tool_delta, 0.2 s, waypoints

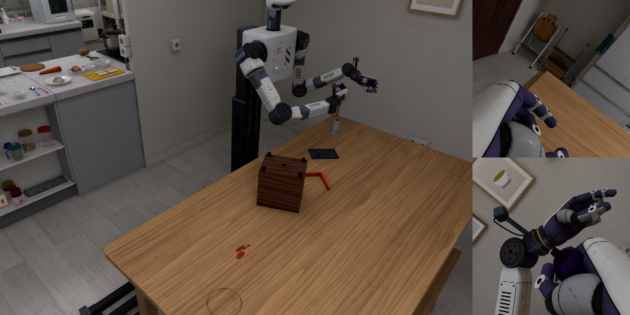R 609 790 2068, -12 -3 99, 99 -9 12, 0, tips 34 65 102, 20 37 69, 5 36 68, -9 31 65, -21 31 65. L 796 795 2029, -6 34 -94, -100 0 6, 15, tips 15 -26 124, 15 -68 125, 6 -44 74, -10 -40 66, -21 -39 59. Base. Camera 1065, 1 53 85, 100 -2 0

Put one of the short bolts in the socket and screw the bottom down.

R532481484499502501500t499509494i501509486m500510488r500511483l501508480 L499501500500500500499t500500500i500500500m500500499r500500500l500501500 B500500500
